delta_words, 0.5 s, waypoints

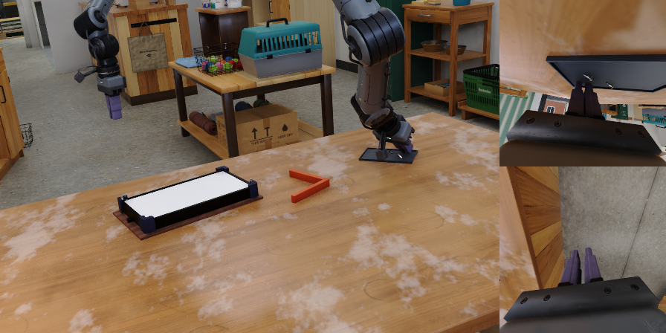R -459 431 1737, -1 100 0, -58 -1 81, 12. L 393 561 1560, 49 70 52, -72 0 69, 7. Base. Camera 583, -3 35 94, 100 10 0

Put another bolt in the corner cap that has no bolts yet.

L left 5 up 32 near 3 tipnear 1 tipleft 1 close 1 B500500500
